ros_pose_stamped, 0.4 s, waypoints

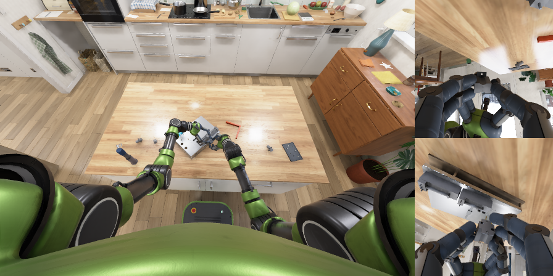R 536 -17 166, 35 53 -77, -93 26 -25, 23, tips 0 -20 144, 12 16 145, -12 23 147. L 550 11 177, -36 -76 -53, 86 -49 12, 20, tips 0 18 146, 12 -19 147, -12 -19 147. Base. Camera 100 3 978, 50 2 -87, 4 -100 0
right_pose: {position: {x: 0.5359, y: -0.0165, z: 0.1665}, orientation: {x: -0.602, y: 0.724, z: 0.096, w: 0.324}}
right_gripper: {position: 0.0226}
right_thumb: {thumb_x: 0.0000, thumb_y: -0.0201, thumb_z: 0.1445}
right_index: {index_x: 0.0115, index_y: 0.0163, index_z: 0.1448}
right_middle: {middle_x: -0.0115, middle_y: 0.0230, middle_z: 0.1469}
left_pose: {position: {x: 0.5498, y: 0.0109, z: 0.1771}, orientation: {x: 0.772, y: 0.414, z: -0.389, w: 0.286}}
left_gripper: {position: 0.0202}
left_thumb: {thumb_x: 0.0000, thumb_y: 0.0183, thumb_z: 0.1459}
left_index: {index_x: 0.0115, index_y: -0.0190, index_z: 0.1468}
left_middle: {middle_x: -0.0115, middle_y: -0.0191, middle_z: 0.1468}
base: {forward: 0.0000, left: 0.0000, turn_left: 0.000}

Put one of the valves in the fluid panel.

right_pose: {position: {x: 0.5291, y: -0.0252, z: 0.1813}, orientation: {x: -0.602, y: 0.723, z: 0.096, w: 0.324}}
right_gripper: {position: 0.0257}
right_thumb: {thumb_x: 0.0000, thumb_y: -0.0235, thumb_z: 0.1457}
right_index: {index_x: 0.0115, index_y: 0.0159, index_z: 0.1448}
right_middle: {middle_x: -0.0115, middle_y: 0.0222, middle_z: 0.1471}
left_pose: {position: {x: 0.5499, y: 0.0110, z: 0.1764}, orientation: {x: 0.772, y: 0.413, z: -0.389, w: 0.285}}
left_gripper: {position: 0.0053}
left_thumb: {thumb_x: 0.0000, thumb_y: 0.0117, thumb_z: 0.1440}
left_index: {index_x: 0.0115, index_y: -0.0150, index_z: 0.1458}
left_middle: {middle_x: -0.0115, middle_y: -0.0151, middle_z: 0.1458}
